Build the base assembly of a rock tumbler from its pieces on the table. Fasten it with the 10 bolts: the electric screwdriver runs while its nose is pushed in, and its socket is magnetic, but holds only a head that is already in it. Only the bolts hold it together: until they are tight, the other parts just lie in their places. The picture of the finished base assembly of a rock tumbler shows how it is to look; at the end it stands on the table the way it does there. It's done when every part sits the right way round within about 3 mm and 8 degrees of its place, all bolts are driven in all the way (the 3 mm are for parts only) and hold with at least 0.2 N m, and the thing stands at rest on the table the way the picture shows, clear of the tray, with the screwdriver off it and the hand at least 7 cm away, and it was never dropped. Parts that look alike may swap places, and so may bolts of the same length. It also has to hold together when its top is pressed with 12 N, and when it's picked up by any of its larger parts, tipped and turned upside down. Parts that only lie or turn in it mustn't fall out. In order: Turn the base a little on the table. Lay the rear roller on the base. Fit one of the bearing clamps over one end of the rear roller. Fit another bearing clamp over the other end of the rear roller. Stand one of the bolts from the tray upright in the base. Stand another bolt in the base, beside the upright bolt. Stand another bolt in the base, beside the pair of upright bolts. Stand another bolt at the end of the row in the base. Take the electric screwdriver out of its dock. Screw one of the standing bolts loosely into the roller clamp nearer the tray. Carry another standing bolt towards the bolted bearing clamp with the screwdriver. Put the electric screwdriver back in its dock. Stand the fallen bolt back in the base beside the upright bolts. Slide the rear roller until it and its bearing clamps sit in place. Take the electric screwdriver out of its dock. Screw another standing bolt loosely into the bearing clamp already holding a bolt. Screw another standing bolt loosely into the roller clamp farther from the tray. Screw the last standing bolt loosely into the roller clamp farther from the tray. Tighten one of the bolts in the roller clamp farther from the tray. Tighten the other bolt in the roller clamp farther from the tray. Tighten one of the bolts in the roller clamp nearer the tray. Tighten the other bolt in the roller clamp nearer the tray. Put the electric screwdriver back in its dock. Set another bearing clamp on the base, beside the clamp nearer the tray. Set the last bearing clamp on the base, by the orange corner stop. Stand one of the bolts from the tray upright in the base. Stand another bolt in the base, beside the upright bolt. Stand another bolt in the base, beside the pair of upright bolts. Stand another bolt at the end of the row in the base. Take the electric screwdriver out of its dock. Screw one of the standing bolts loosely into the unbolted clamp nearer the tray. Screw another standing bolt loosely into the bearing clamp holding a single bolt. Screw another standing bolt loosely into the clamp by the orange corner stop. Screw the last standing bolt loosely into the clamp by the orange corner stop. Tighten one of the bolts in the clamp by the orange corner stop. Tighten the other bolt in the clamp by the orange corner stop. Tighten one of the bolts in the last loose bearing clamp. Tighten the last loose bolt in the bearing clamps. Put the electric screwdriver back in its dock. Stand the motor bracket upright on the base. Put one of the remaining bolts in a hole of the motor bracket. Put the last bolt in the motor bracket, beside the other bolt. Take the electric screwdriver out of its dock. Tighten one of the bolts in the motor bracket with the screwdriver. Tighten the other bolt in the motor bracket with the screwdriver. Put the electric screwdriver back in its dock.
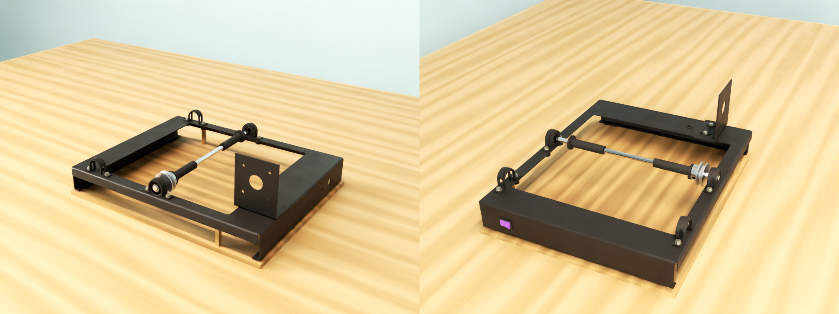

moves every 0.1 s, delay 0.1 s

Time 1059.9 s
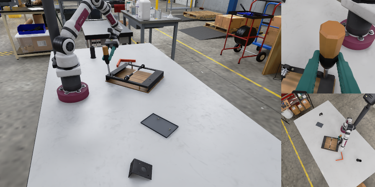C532 R447606519480554418406511531030

R491500505495501492500
R492501505495501492500
R492502504495500492500
R492502504496500492500
R492502504496500491500
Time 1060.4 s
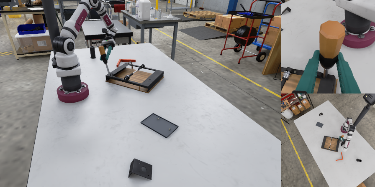C532 R443606522487549414408528529030

R493500504496500493500
R496497503
R498495501
R499496500500501500500
hold
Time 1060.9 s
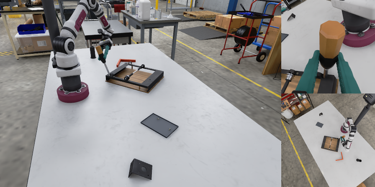C532 R440606523492546411412538527030

hold
hold
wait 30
R500496500
R500491501501500501500
R504487499502500504500
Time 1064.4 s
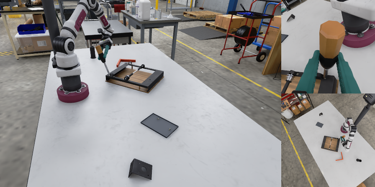C532 R440605523491546412412538528030

R510486497503500507500
R515487494504500509500
R519490491505500511500
R521493489506499513500
R523495488507499514500
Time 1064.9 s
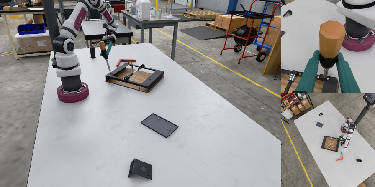C532 R445599521486550415408526531030

R523498488507498513500
R521500488506498512500
R518501489505498510500
R515502490505498509500
R510502493503498506500
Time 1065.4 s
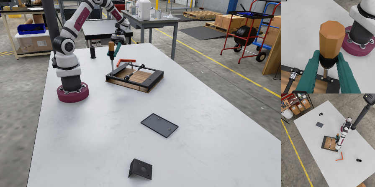C532 R457598515473556421405497531030

hold
hold
R499499501500500500500
hold
R500499500
hold
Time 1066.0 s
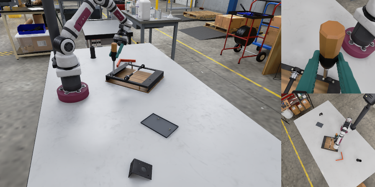C532 R460598513471556423405491529030

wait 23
R500502500
R501507500
R501510500
R501509500
R501507500
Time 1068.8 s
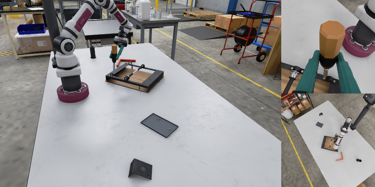C532 R460602513471556422405491529030

R501506500
R501504501
hold
R500500500
hold
hold
